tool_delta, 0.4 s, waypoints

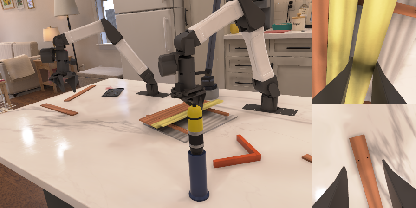R -438 300 1196, 0 93 -38, -67 -28 -69, 52. L 122 348 936, 0 100 0, 62 0 -79, 31. Camera 411, -3 32 95, 100 10 0

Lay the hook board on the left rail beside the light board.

R397458480505483545499 L500500500500500500497
